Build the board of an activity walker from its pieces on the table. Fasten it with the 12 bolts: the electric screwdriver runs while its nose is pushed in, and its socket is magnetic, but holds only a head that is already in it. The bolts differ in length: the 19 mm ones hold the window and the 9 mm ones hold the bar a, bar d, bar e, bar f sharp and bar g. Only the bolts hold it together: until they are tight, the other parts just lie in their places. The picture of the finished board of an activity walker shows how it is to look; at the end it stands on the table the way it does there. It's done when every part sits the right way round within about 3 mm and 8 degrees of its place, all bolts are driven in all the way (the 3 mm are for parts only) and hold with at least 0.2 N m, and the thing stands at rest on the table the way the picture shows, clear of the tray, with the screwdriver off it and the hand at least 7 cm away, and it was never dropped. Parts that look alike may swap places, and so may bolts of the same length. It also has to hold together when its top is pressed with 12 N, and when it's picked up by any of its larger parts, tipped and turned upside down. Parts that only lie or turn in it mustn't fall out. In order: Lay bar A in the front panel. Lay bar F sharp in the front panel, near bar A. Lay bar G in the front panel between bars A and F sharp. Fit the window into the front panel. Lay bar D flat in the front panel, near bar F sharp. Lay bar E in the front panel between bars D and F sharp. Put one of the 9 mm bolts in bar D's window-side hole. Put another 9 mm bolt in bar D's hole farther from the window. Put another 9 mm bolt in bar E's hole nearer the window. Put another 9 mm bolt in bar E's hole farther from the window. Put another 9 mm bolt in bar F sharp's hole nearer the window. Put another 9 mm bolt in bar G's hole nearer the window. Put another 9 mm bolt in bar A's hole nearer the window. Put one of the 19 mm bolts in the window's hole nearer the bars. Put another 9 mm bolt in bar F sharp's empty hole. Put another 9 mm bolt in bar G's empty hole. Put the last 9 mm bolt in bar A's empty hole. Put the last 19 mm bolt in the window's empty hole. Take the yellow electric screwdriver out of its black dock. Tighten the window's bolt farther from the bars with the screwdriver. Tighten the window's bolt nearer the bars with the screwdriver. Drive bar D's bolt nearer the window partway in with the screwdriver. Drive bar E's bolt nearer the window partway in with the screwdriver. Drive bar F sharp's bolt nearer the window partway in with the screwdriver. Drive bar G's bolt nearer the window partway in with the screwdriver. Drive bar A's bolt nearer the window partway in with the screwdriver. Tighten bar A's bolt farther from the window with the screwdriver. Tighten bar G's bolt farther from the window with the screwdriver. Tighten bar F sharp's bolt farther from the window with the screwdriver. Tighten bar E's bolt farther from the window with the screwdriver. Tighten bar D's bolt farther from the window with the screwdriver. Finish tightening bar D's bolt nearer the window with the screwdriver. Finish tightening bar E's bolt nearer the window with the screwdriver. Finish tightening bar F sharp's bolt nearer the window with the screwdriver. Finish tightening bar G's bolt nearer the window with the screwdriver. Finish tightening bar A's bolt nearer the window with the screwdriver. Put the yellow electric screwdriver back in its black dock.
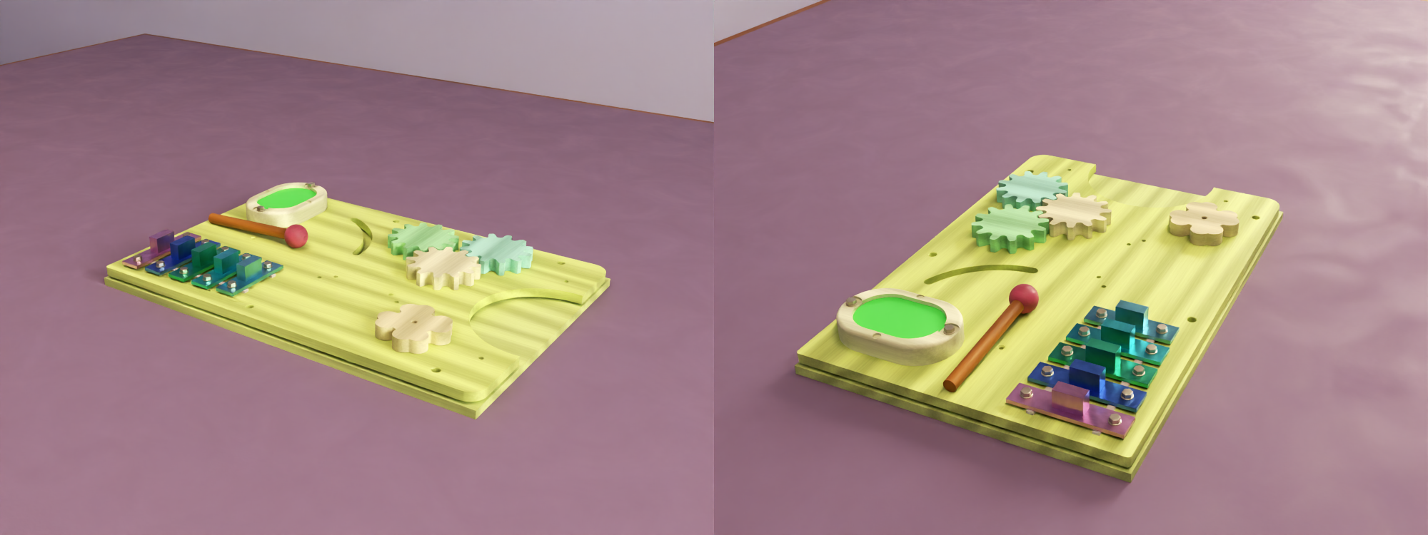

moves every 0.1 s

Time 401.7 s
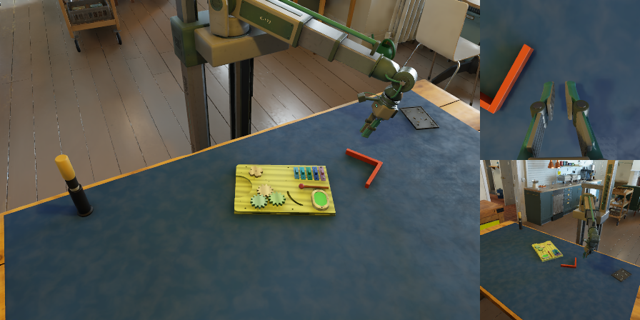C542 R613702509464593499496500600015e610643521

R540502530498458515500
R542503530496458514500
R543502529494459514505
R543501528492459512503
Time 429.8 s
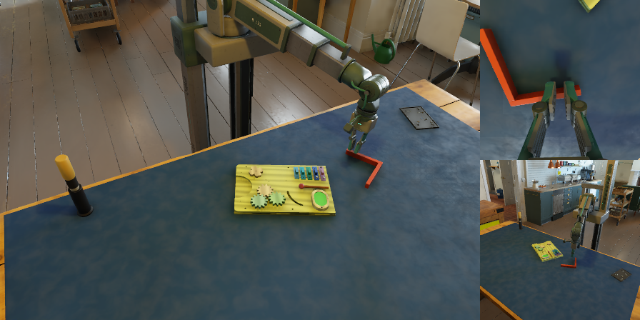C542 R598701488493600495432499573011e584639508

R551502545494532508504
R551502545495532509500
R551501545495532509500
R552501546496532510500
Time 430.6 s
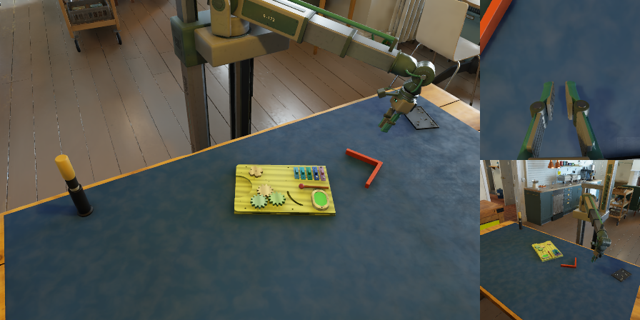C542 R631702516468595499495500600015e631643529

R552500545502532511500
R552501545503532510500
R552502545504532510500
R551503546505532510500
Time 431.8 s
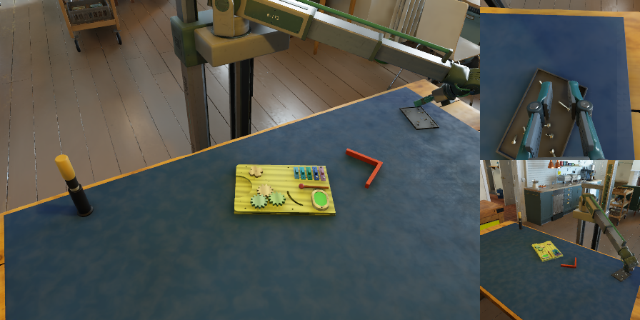C542 R683705561465573559586501551021e681658536

R509514507510506505500
R503510502508503503504
R501506501
R500504500
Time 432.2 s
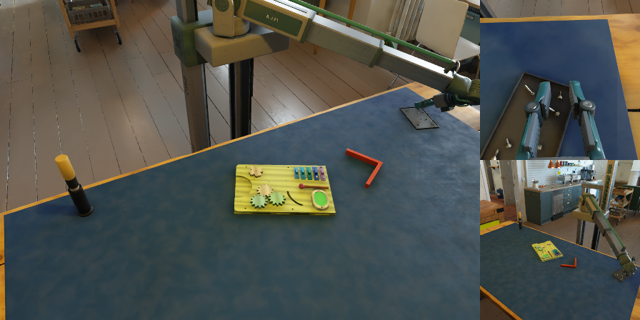C542 R686709563465565568589500546024e683666533

hold
R500501499500500500497
hold
hold
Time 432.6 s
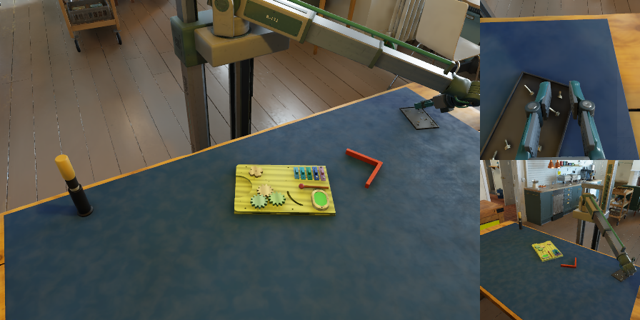C542 R686709563465564568589500546025e683666533

hold
hold
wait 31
R500500500500500500494
hold
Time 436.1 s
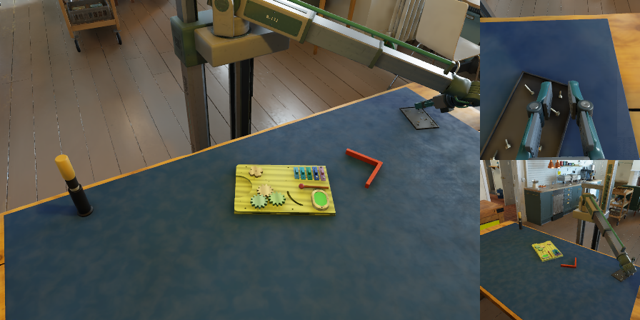C542 R686709563465564568589500546022e683666532

R500500500500501500488
R500500500500502500500
R500500499500503500500
hold
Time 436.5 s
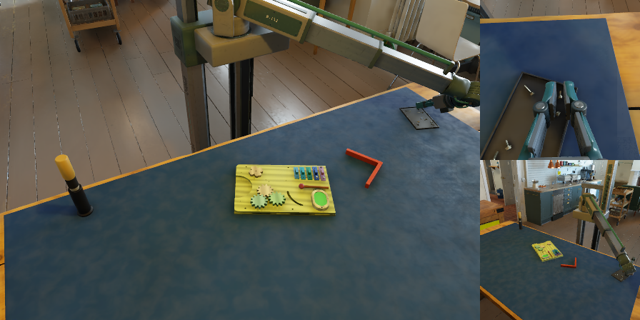C542 R686709563467564569590500544010e683666532

hold
R500500500
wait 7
R500501500
R500503500
R499505500501500501500
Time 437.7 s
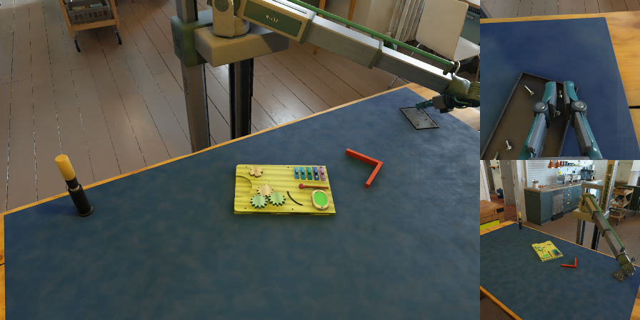C542 R686710563467564569590500543010e682666532

R499505500
R499505500
R500504500
R500505500
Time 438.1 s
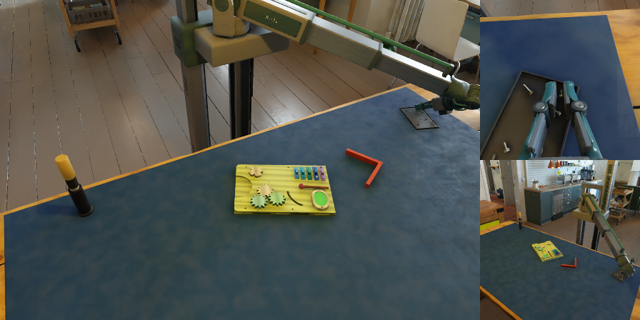C542 R685711563466563570590500543010e682668532

R500504500500500500497
R500503500
hold
hold
hold
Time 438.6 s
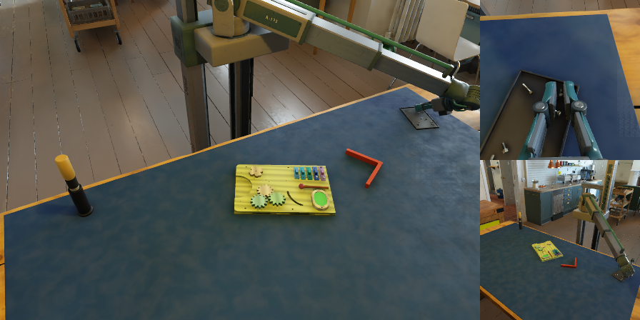C542 R685712563466563570590500544010e683669531

hold
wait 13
R500501500
R500498500
R499493499
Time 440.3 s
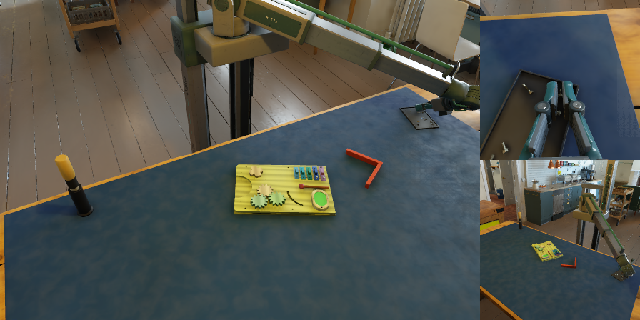C542 R685712563466563570590500543006e683669531

R495487497499501500500
R489482493497501499500
R480480487495502498500
R471481480492503496500
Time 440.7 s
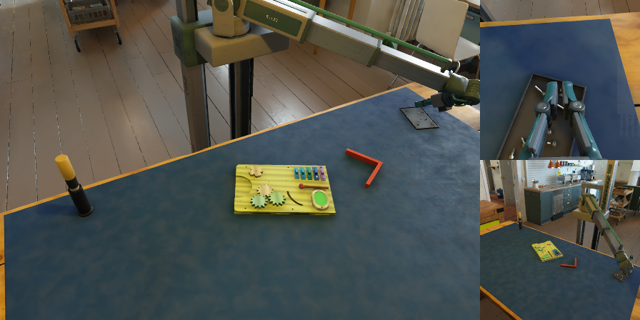C542 R681706560468566568591501542006e679663531

R460487473490504495500
R453492468488505494500
R448496463486506494500
R446498461485506494500
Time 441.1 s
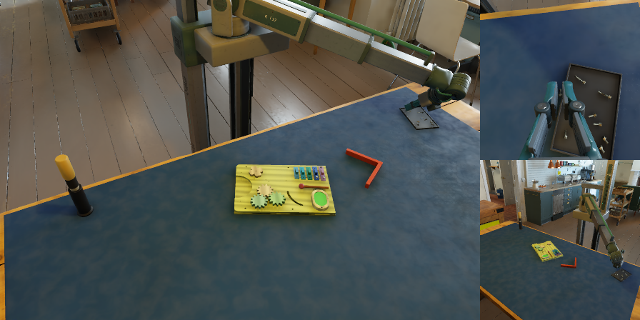C542 R665703549477577559593500536006e660654526

R445498460485506495500
R446497461485506495500
R445496459485506495500
R445496459484506495500
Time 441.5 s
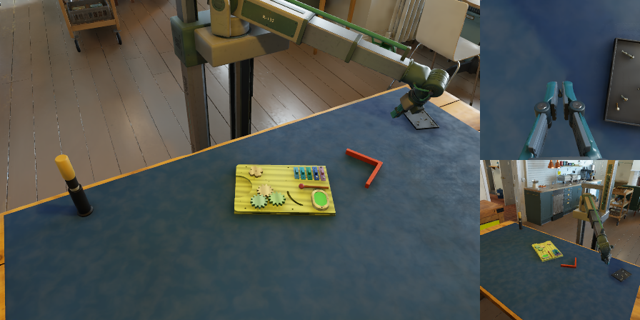C542 R647702535486588546596500529006e637648522

R444497459484506495500
R445498461484506496500
R444499461484506496500
R445498462484506497500
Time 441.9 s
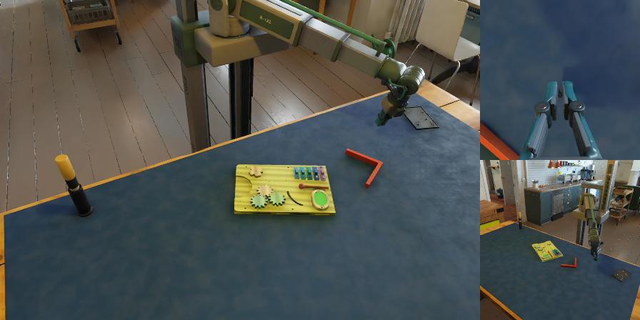C542 R627701522494595530598500522006e614643519

R444498460484506497500
R444498460484506497500
R444498459484506497500
R445498459484506498500
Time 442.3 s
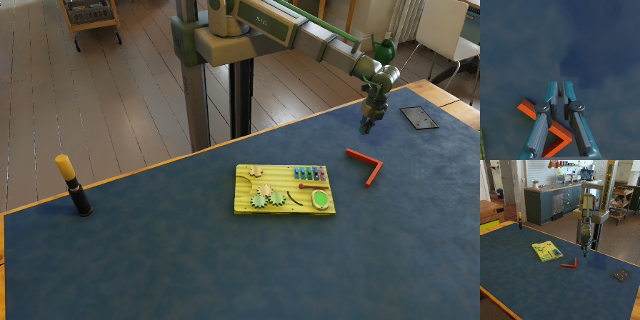C542 R608701508499599512599499515006e593639518

R445498459484506498500
R444499459483506499500
R444498459483506499500
R445498459483506499500
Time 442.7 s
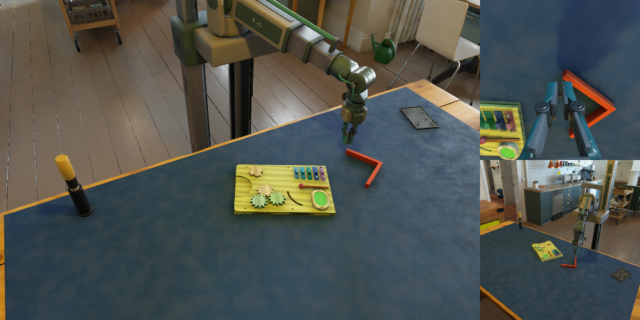C542 R589700495501600493600500508006e574638516

R446498460484506499500
R446499461484506499500
R448500463485506500500
R452502466486505500500
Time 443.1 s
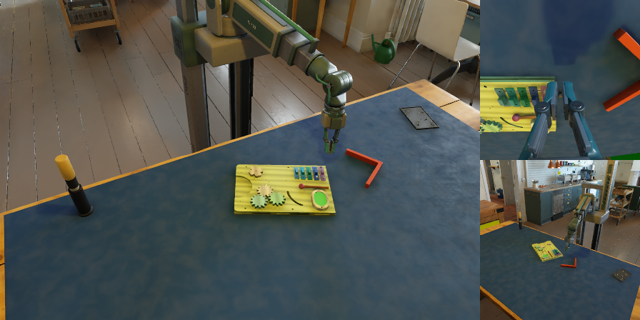C542 R571700482501597475600499501006e558638515

R460506472488504501500
R469510479491503501500
R481512488494502500500
R490512493496502500500
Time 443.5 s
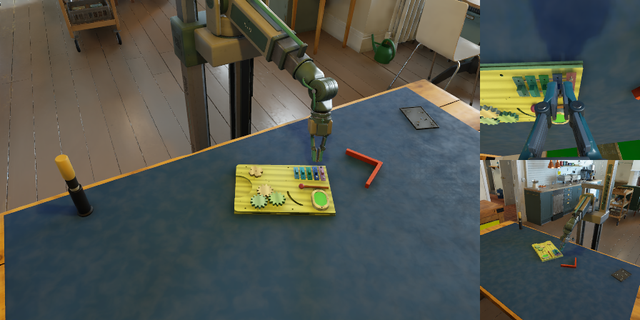C542 R561703475500594466600499498006e548642514

R496510498
R499508499
hold
hold
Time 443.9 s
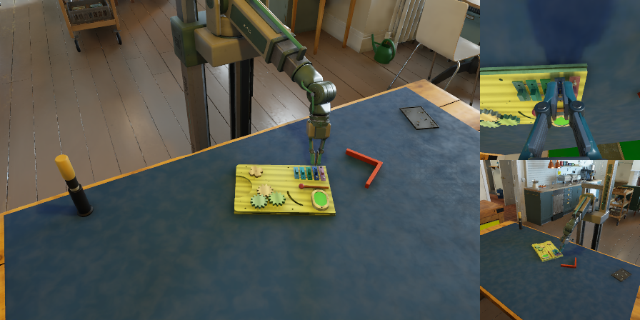C542 R560705475499593465600500497006e548644515

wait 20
R500501500
R500502501
R500504501
R500505501
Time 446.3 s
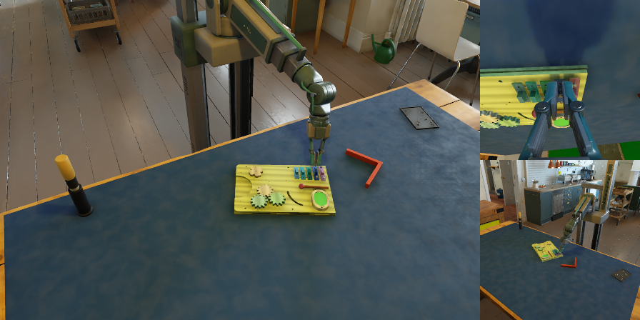C542 R560706475499594465600500497006e548645515

R500505501
R500504500
hold
hold
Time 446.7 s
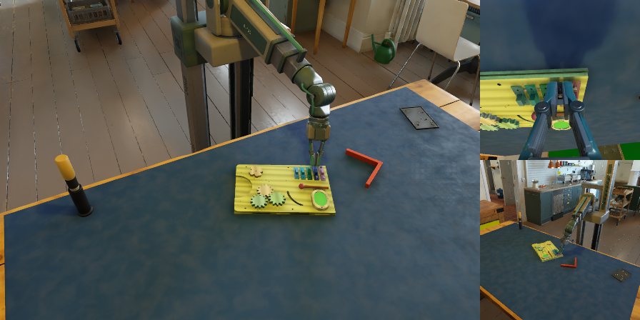C542 R560707475499594465600500497006e548646515

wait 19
R500500500500500499500
R500501500
R500502500
R500503500
